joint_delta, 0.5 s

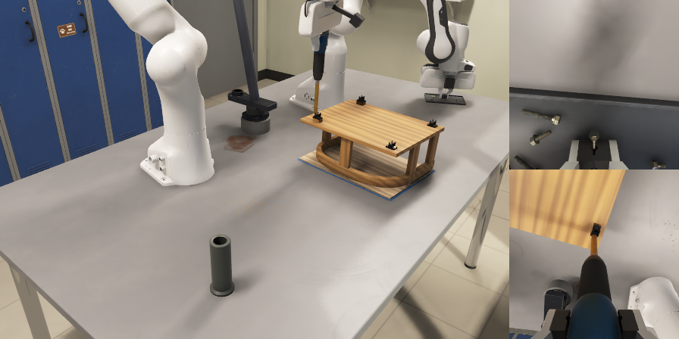R joints 33 -36 17 149 10 65 32, 288 -78 346, 1 0 -100, 19 -98 0, 34. L joints -56 28 6 139 -11 14 -98, 376 717 16, 0 0 -100, 85 53 0, 2. Camera 939 -1093 620, -58 67 -47, 76 65 0

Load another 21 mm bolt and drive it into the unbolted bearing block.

R499496499496498505500466 L500500500500500500500498
